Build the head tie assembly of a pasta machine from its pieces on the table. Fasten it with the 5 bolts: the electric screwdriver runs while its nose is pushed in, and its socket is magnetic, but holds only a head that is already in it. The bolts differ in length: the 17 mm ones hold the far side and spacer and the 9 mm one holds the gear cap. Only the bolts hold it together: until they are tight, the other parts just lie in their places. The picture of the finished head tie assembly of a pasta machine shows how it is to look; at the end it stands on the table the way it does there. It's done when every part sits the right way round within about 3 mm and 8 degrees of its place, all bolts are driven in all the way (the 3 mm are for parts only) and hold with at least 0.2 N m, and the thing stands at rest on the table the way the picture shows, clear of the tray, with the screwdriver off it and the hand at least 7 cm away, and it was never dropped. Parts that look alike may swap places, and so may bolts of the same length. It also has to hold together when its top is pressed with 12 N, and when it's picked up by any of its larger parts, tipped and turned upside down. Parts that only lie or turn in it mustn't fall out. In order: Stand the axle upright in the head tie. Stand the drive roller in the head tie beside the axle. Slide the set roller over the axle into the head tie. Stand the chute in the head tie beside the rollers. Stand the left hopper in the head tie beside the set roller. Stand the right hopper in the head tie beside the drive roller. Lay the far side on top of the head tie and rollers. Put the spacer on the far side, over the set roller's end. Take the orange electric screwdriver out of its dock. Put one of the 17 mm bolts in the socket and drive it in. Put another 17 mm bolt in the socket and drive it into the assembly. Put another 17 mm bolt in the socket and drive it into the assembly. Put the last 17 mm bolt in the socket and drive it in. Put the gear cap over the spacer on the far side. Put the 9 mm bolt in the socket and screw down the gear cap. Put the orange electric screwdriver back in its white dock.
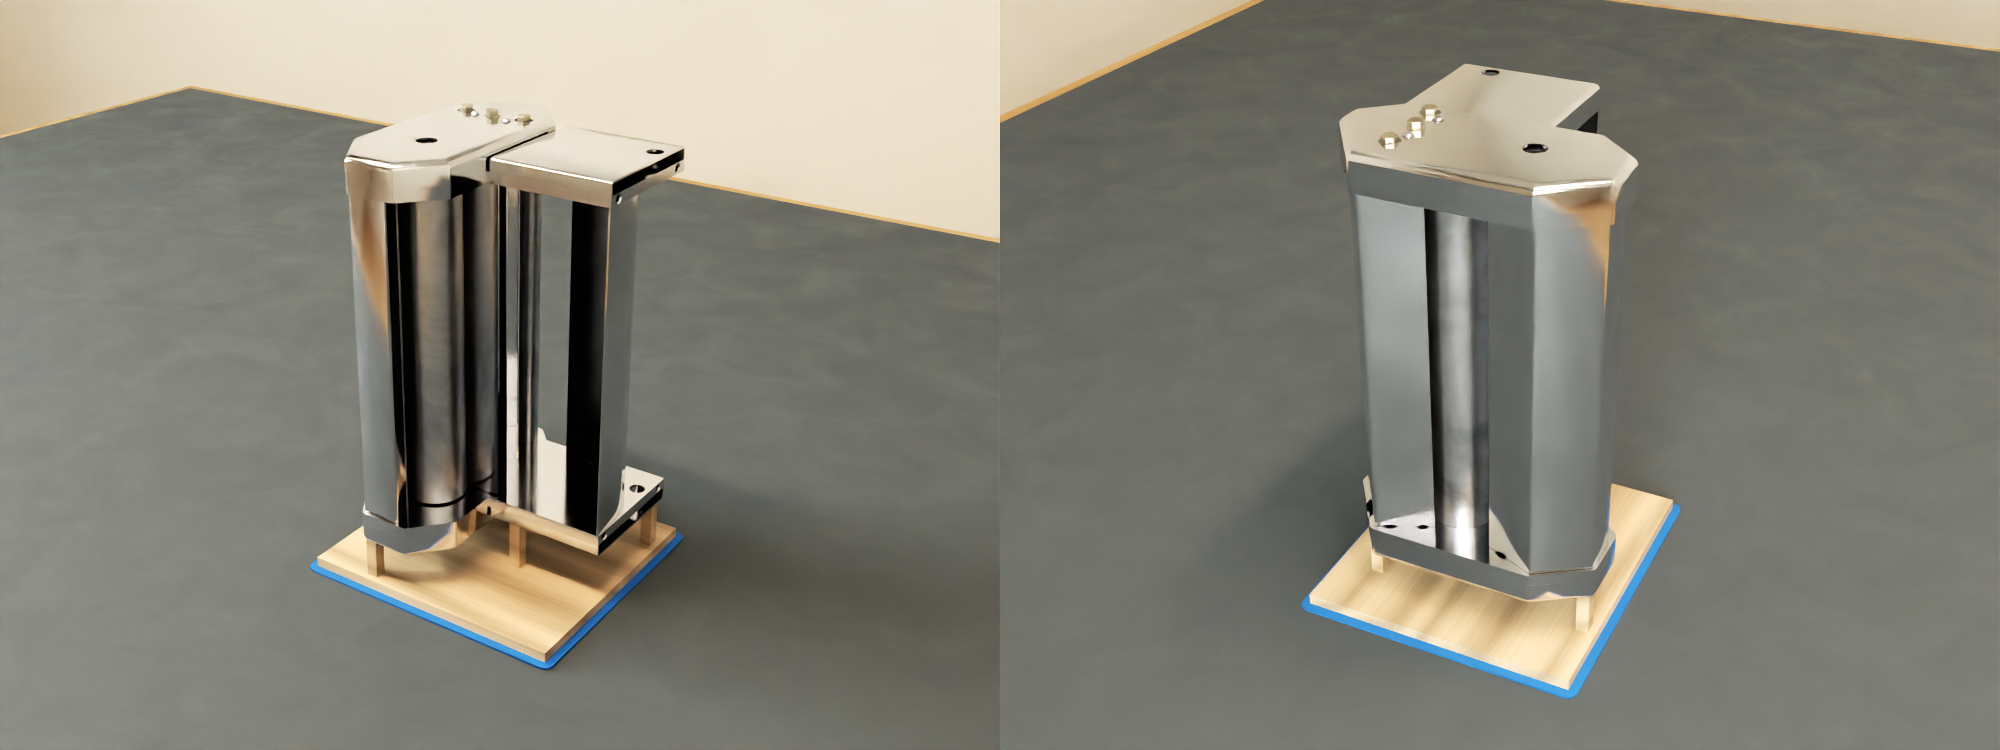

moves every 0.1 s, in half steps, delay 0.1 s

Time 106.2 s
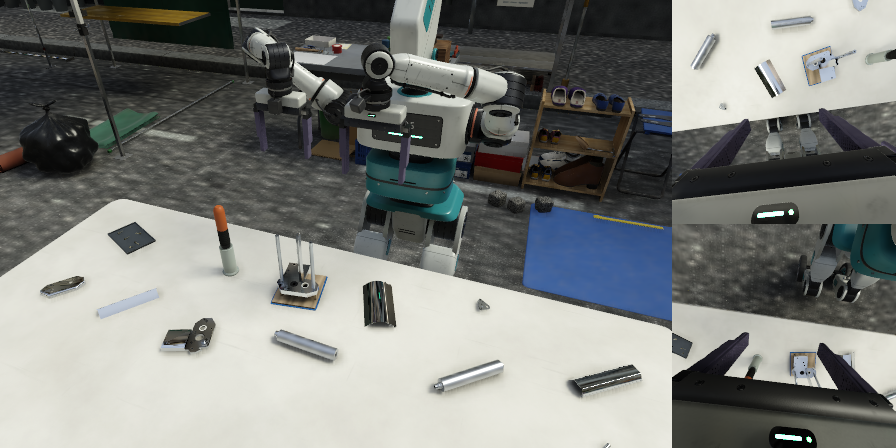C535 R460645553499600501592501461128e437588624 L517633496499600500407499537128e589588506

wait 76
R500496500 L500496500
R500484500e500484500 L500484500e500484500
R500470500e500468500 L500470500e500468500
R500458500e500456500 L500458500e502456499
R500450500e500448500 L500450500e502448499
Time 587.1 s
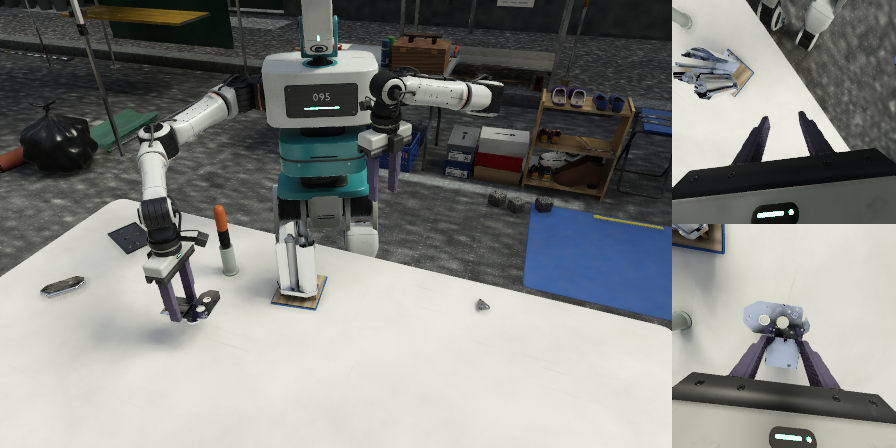C535 R405694452502600496473497404062e382622527 L524648502501600500578499563054e588600535

R548422546503532497500
R549426547502534499500
R553430552502534499500
R556434555503534497500e492470507
R558436555503534497500
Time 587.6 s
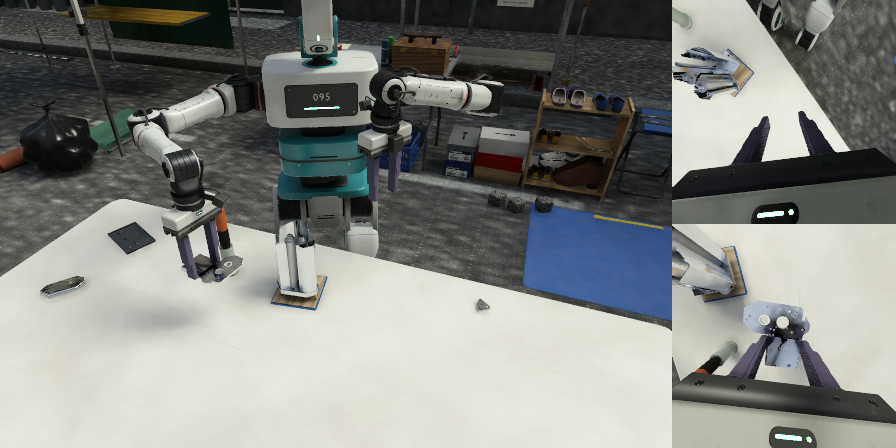C535 R418673465501600496444498417062e376614530 L524648502501600500578499563054e588600535

R560438557503534497500
R560444557502534499500
R561450555502534499500
R564454556503534497500
R564456556503536497500
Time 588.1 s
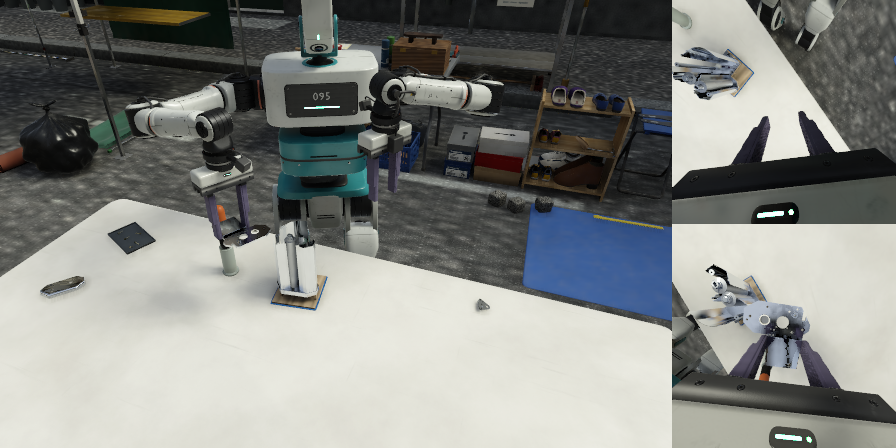C535 R434658481500600497420499440062e377608530 L524648502501600500578499563054e588600535

R563462557502536499500
R560466557500534497500e522474489
R561476555500534497500
R561484553502536499500e528462492
R559490552502536499500
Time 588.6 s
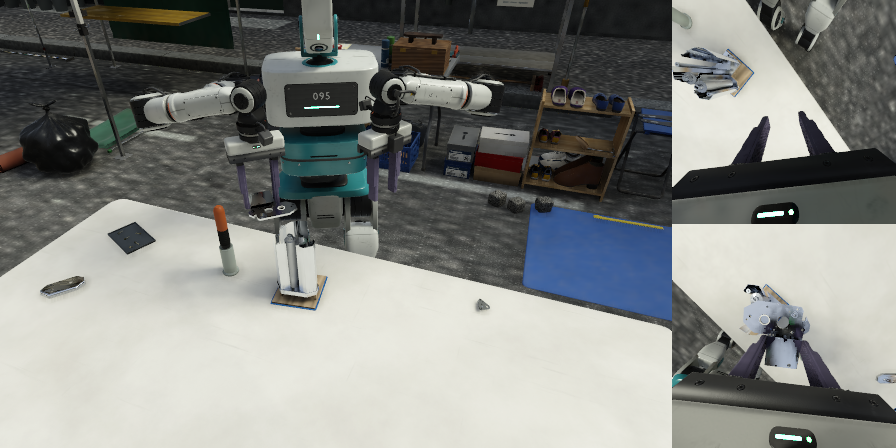C535 R451650497500600498404500470062e383601527 L524648502501600500578499563054e588600535

R554492551502536499500
R550502549502536499500
R545516543502536499500
R540526537500534497500e522494489
R533534532502534499500
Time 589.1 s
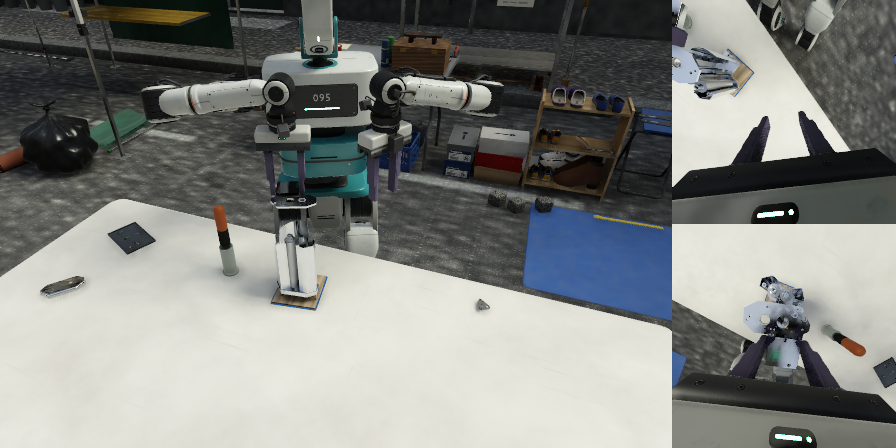C535 R465652510500600499400500505062e392596523 L524648502501600500578499563054e588600535

R520538523502528499500
R509538511502518499500
R504522502499510498500
R500506500
hold
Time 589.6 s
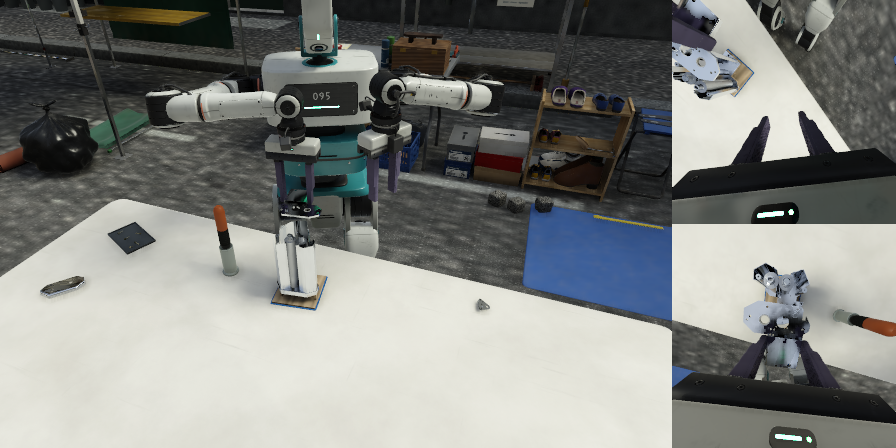C535 R468661514501600499403501524062e395598521 L524648501501600500578499563054e588600535

hold
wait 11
R499500496
R496506474497500500500
R492514454496500498500
R487520448495500497500
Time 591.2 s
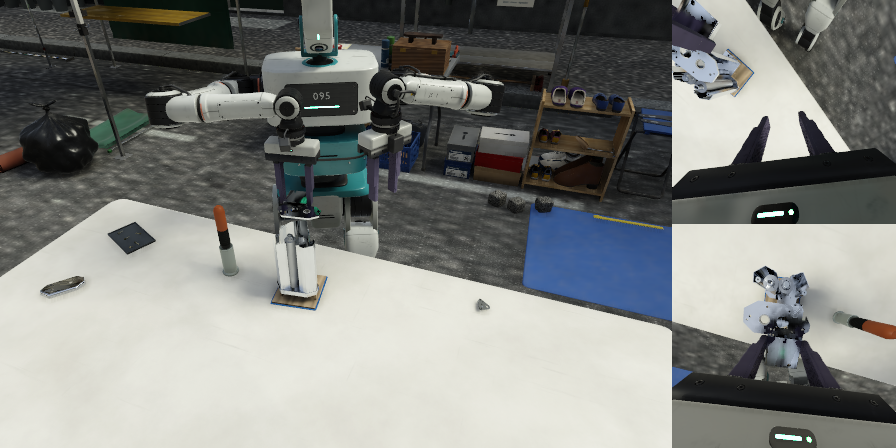C535 R468661512501600498403501524062e394598521 L524648502501600500578499563054e588600535

R485520449495500497500
R489514457496500498500
R494508468496500498500
R497506479
R498504486
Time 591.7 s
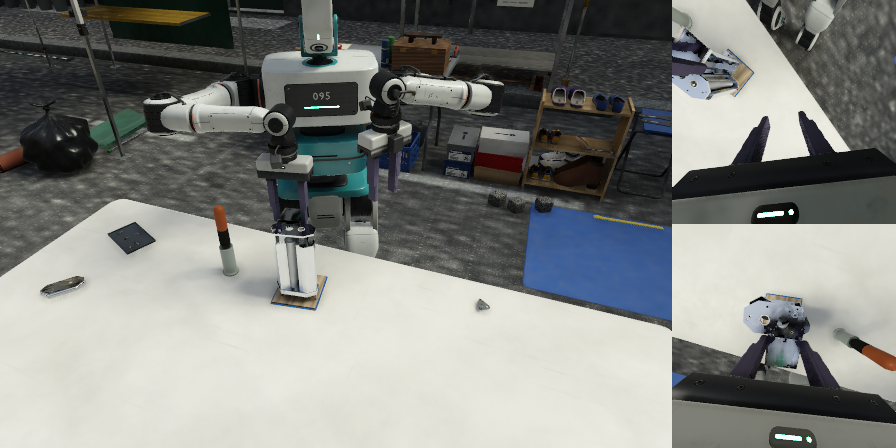C535 R465666499503600495403504523062e392602522 L524648501501600500578499563054e588600535

hold
R500498500497500500500
hold
R500496500
hold
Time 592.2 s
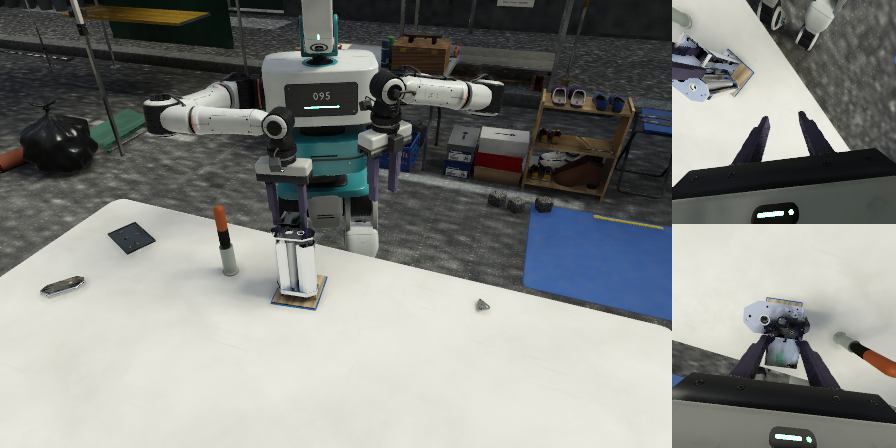C535 R465667498503600494403505523062e392603522 L524648502501600500578499563054e588600535

hold
R501500502
R501502502
R503504500
R502502499
R500502500
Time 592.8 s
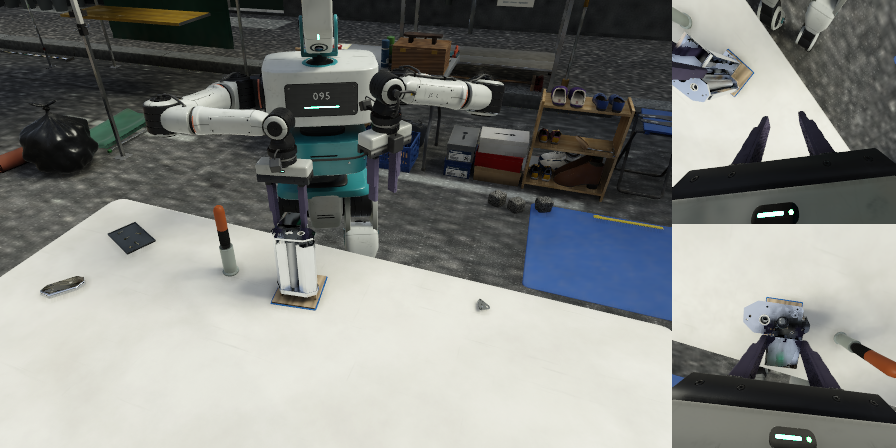C535 R465668498503600494403504523062e392603522 L524648502501600500578499563054e588600535

R500502500
R500502500
R500500500
hold
R500498500
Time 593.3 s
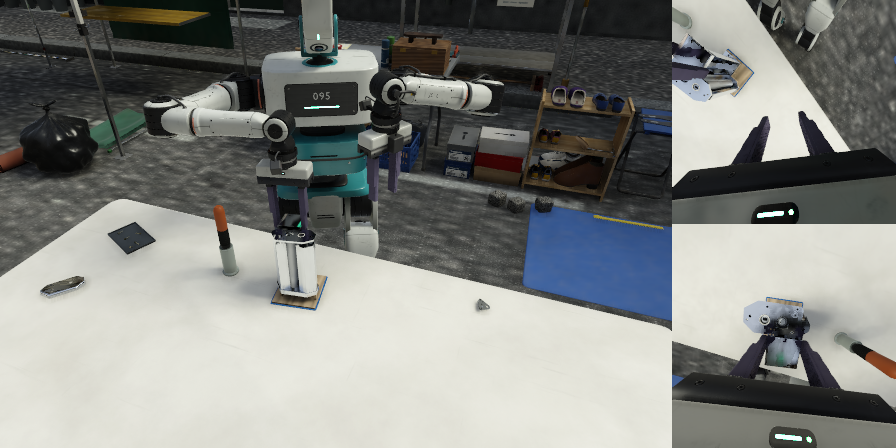C535 R465669497503600494403505523062e392604522 L524648502501600500578499563054e588600535

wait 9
R500498500
hold
R500500500
hold
R500502500
R500504500
R502506499
R503504500
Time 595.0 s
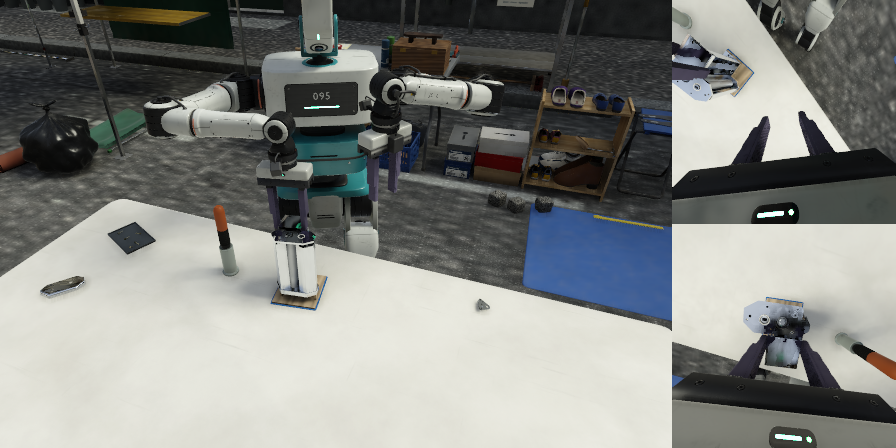C535 R465670497503600494403504523062e392604521 L524648502501600500578499563054e588600535

hold
R501502502502500499500
hold
hold
hold
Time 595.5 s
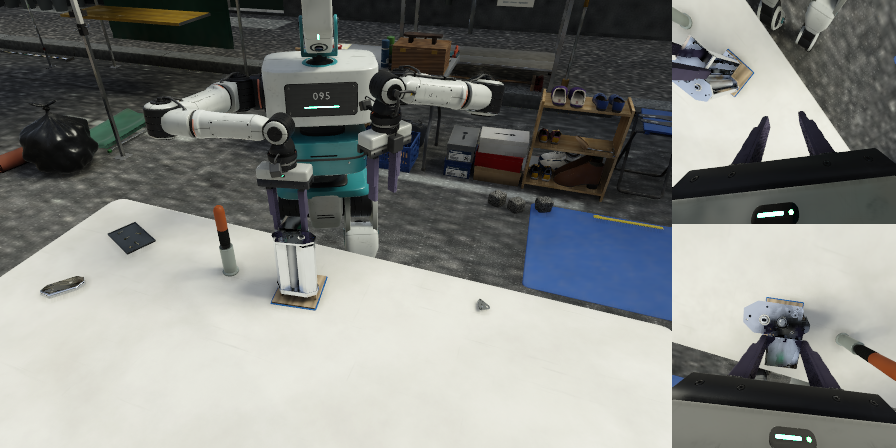C535 R465671497504600494403505524062e392605522 L524648502501600500578499563054e588600535

R503502500504500502500
R503504500505500503500
R503504500507500505500
R503506500508500503500
R503506500
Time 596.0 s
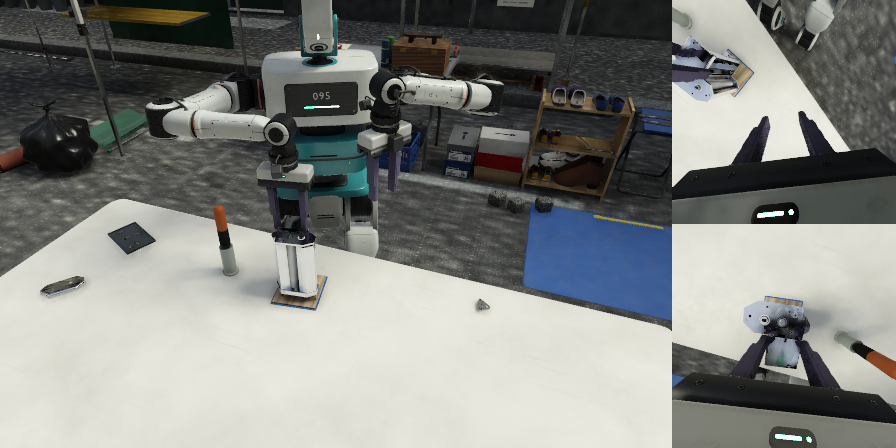C535 R465670497502600497403502524062e394604521 L524648502501600500578499563054e588600535

R503506500
hold
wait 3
Re505514496
hold
hold
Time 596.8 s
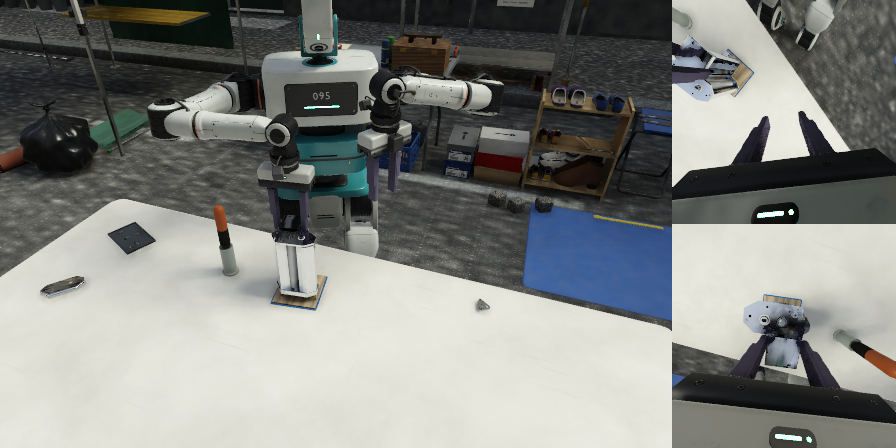C535 R465670497501600499403501524062e394605520 L524648502501600500578499563054e588600535

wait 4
R503506497499500498500
R503504497493500495500
R505504496492500494500
hold
R505502496501500502500
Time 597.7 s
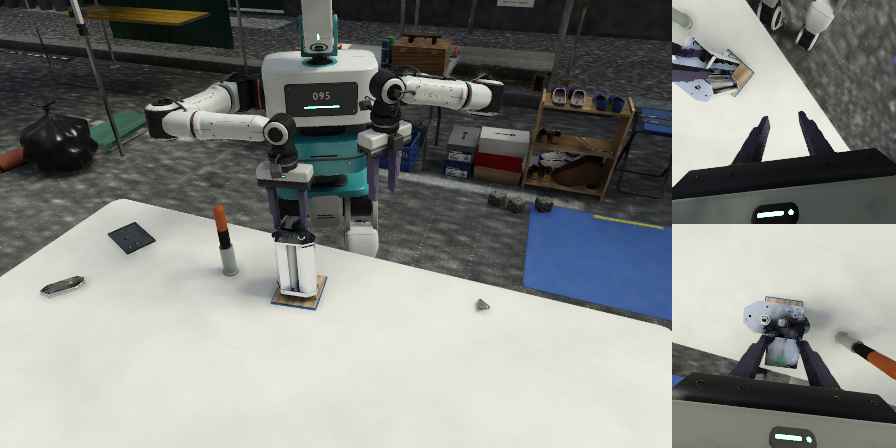C535 R465671497503600495403504524062e392605521 L523648502501600500578499563054e588600535

R505502496507500505500
R505504496507500505500
R505504496504500502500
hold
hold
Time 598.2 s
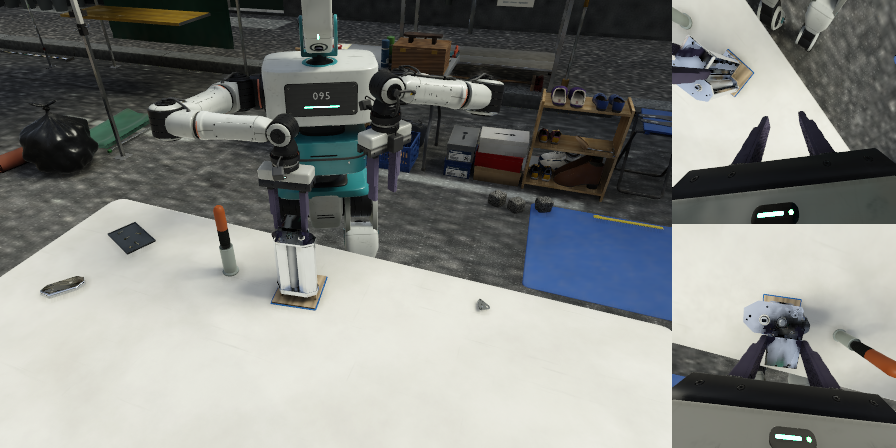C535 R465670497500600500403500524062e395605520 L524648502501600500578499563054e588600535

hold
hold
hold
Re503526497
hold
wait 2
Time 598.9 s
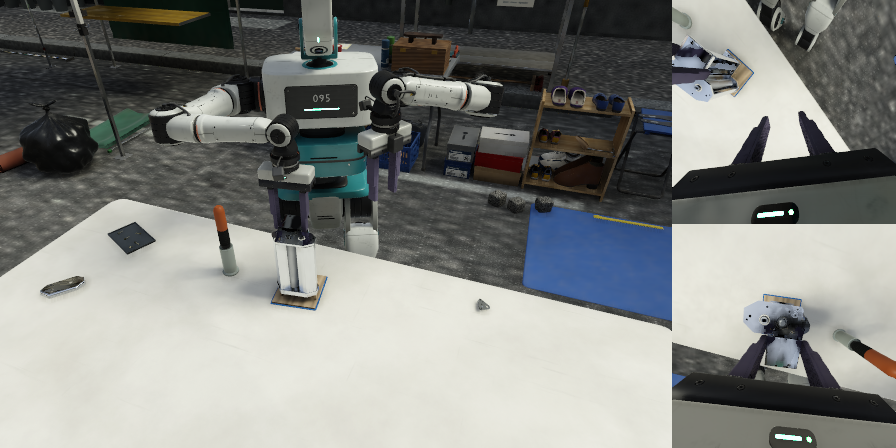C535 R465670497500600500403500524062e395608520 L524648502501600500578499563054e588601535

hold
R503506497499500498500
R504504499493500495500
R504504502489500494500
hold
R503504503499500498500
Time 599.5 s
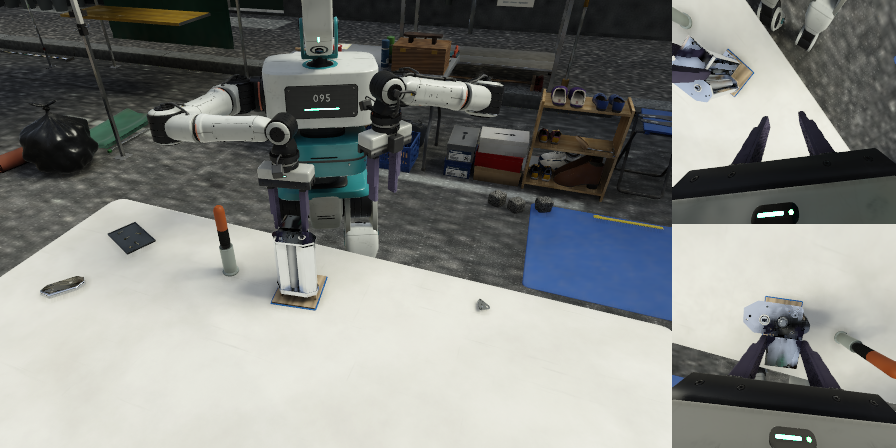C535 R465670497502600495403503524062e393608521 L524648502501600500578499563054e588601535

R503504500507500502500
R503504500510500502500
hold
R501502502500500500500
hold
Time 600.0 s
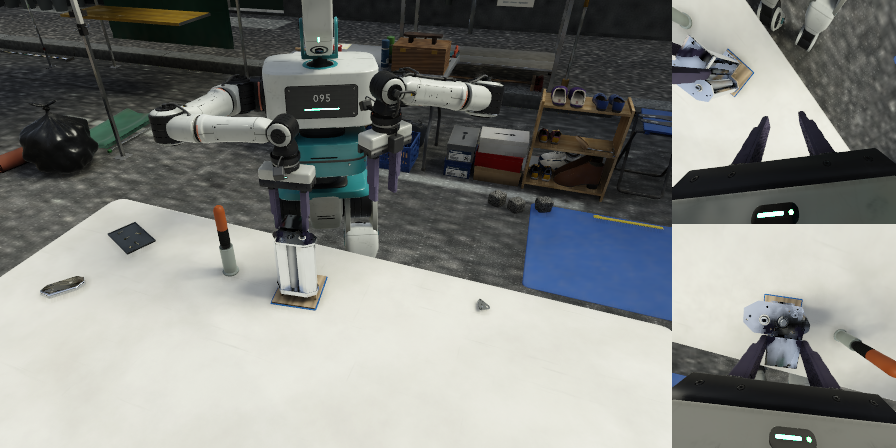C535 R466670497501600499403501524062e395608520 L524648502501600500578499563054e588601535

hold
hold
hold
Re503516497
hold
hold
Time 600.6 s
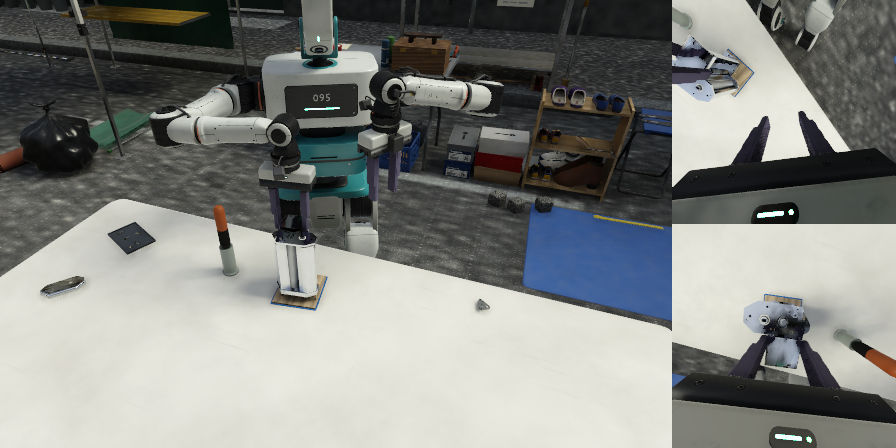C535 R466670497501600499403501524062e395609520 L524648502501600500578499563054e588600535

hold
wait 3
R499500498493500495500
R497500497488500492500
R497502497490500495500
R497502497497500500500
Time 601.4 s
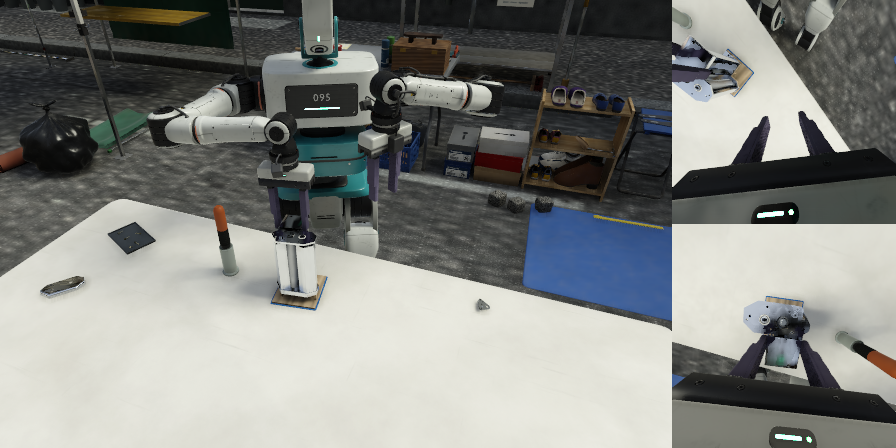C535 R466670497504600495403505524062e393610521 L524648502501600500578499563054e588600535

R497502497507500505500
R499502498511500506500
R500502497505500503500
hold
hold
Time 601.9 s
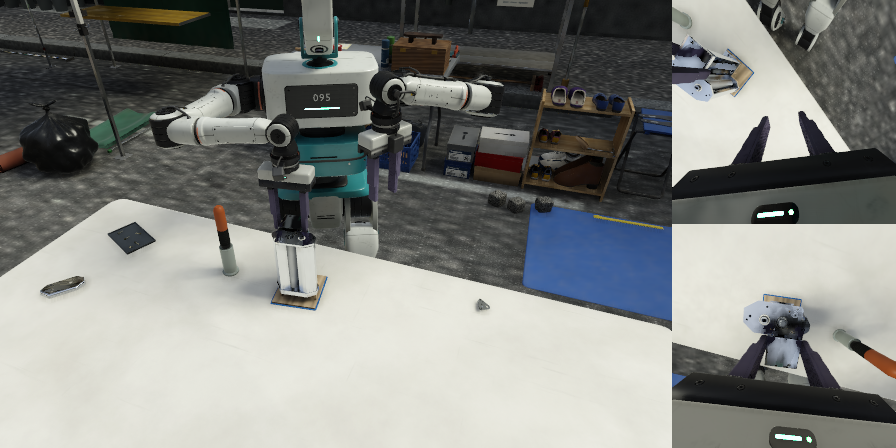C535 R465670497500600500403501524062e395610520 L524648502501600500578499563054e588600535

R500500500
hold
hold
Re503514497
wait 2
R500500500500500500500
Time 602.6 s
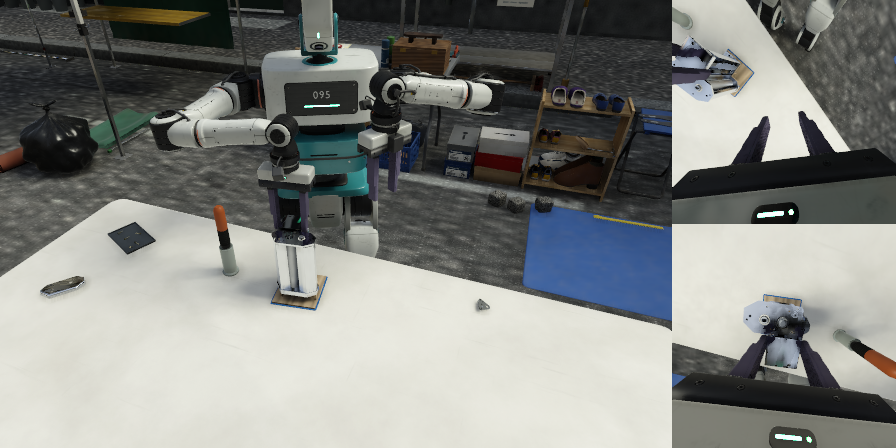C535 R465670497501600499403501524062e395612520 L524648502501600500578499563054e588599535

hold
hold
R503500500496500498500
R503500500490498495500
R503502500492498494500
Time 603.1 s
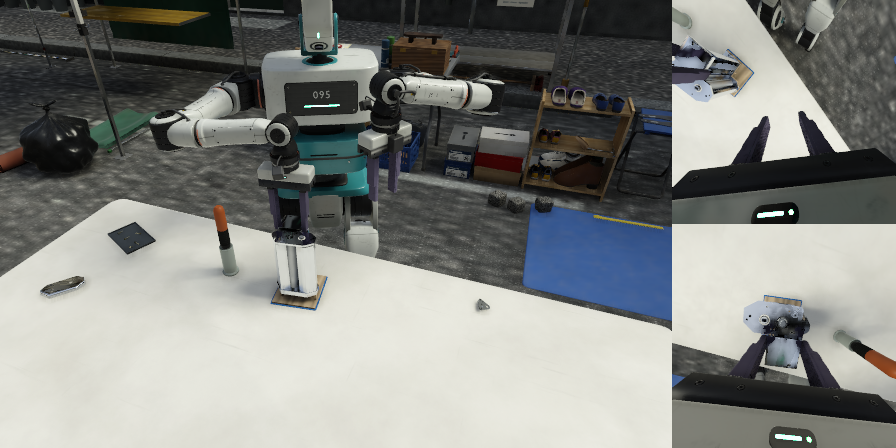C535 R465670497501600497403502524062e395612520 L524648502501600500578499563054e589599535

hold
R503504500503500500500
R503504500508500503500
R503502500508500503500
hold
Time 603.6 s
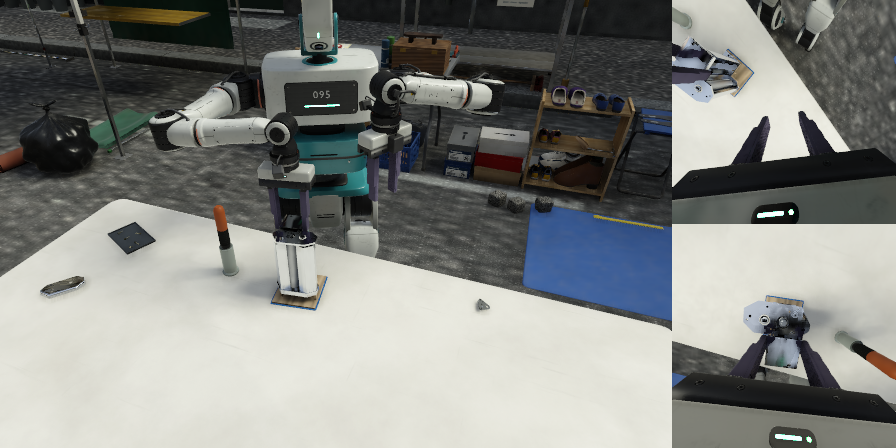C535 R466670497502600498403502524062e394612520 L524648502501600500578499563054e589599535

hold
hold
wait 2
Re506514498
hold
hold
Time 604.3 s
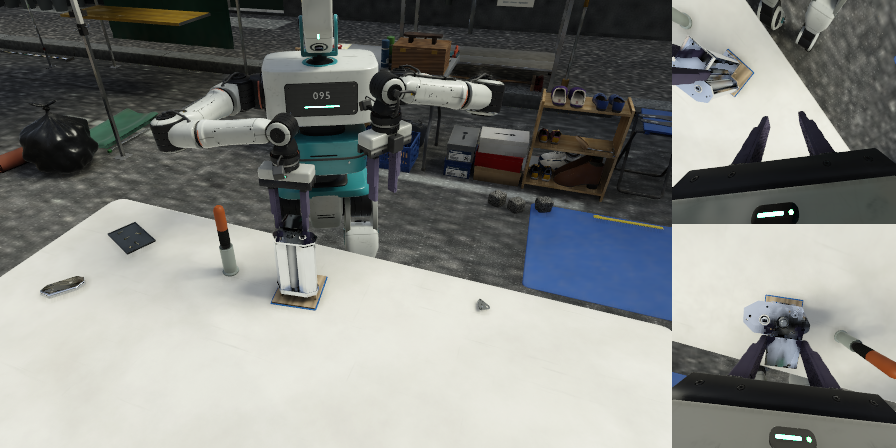C535 R466670497502600499403502524062e395613519 L524649502501600500578499563054e588600535

hold
hold
hold
R498504501500500500500
R497504503496500498500
R495502504492500497500
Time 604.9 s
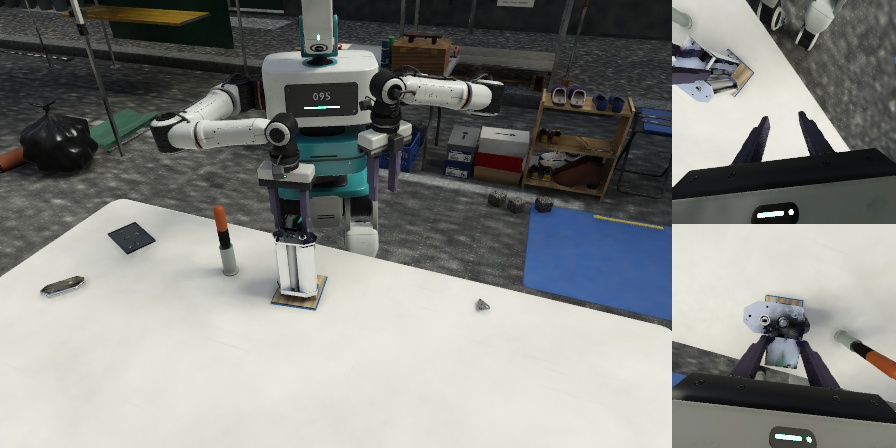C535 R466670497502600498403503524062e395613520 L524648502501600500578499563054e588600535

hold
R500502500500500500500
R502502499505500503500
R500502500508500503500
R500502500504500502500
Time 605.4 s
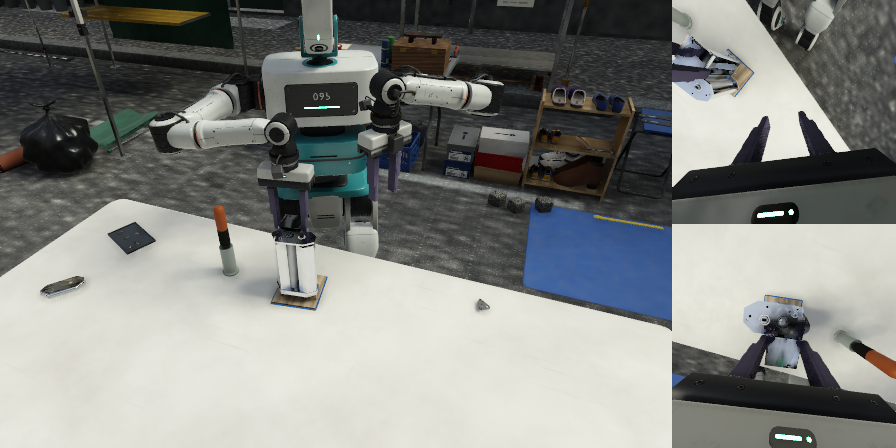C535 R465670498501600499403502524062e394613520 L524648502501600500578499563054e588600535

hold
R500500500500500500500
hold
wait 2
Re504512499
hold
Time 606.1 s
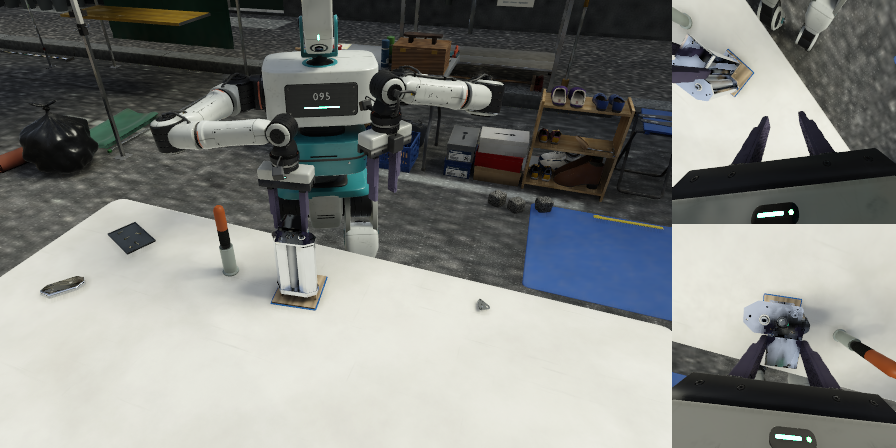C535 R465670497501600500403501524062e395613520 L524648502501600500578499563054e588600535

hold
hold
hold
hold
R503502497495502497500
R505502496486502493500
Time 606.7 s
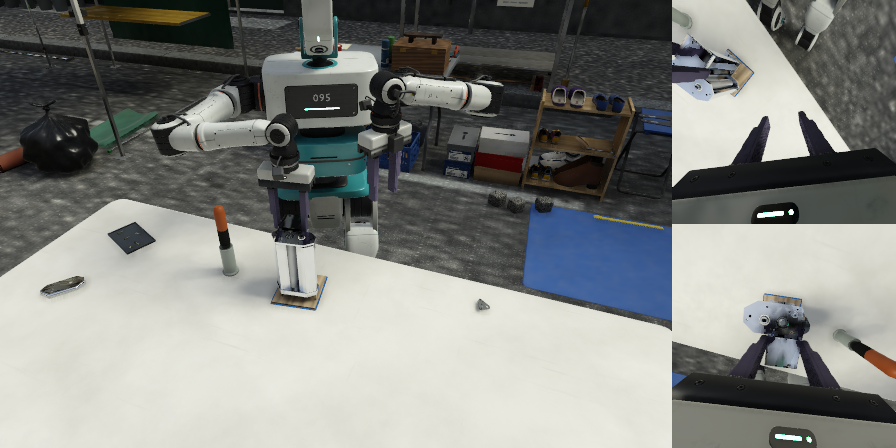C535 R465670497501600499403501524062e395615519 L524648502501600500578499563054e588600535

hold
R502502499
R502504499506502500500
R502502499511502504500
R502502499508500503500
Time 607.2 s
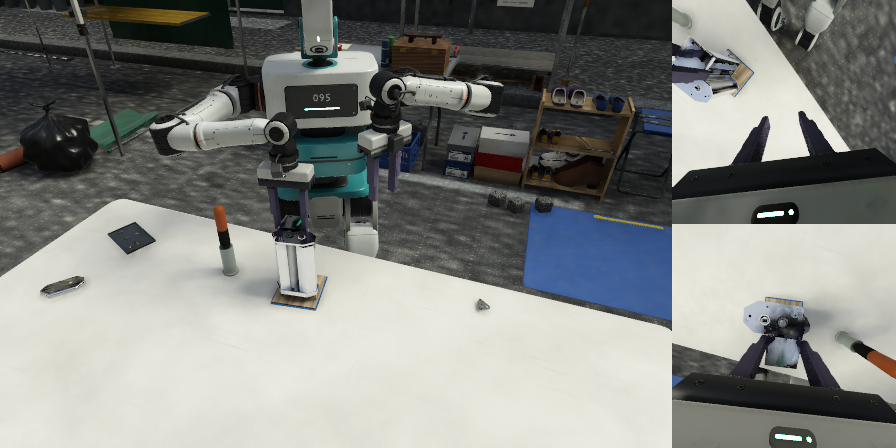C535 R466670497502600497403503525062e394615520 L524648502501600500578499563054e588601535

hold
hold
hold
R498504501
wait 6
R498506501503500503516
hold
hold
